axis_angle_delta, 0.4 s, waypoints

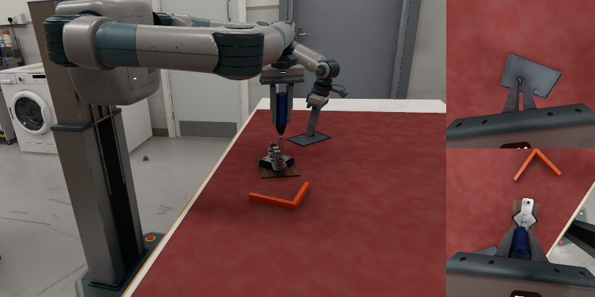R 552 69 162, 0 0 -100, -96 -29 0, 34. L 634 356 17, -20 5 -98, -28 -96 0, 9. Base. Camera 672 -957 488, -28 88 -38, 96 27 -6

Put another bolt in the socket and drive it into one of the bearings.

right position: 0.0 0.0 -0.4; rotation: -0.32 -0.94 -0.13 0.2; gripper: 2.4
left position: 0.0 -0.1 0.0; rotation: 0.30 -0.66 -0.69 0.1; gripper: 0.0
base: 0.0 0.0 0.0
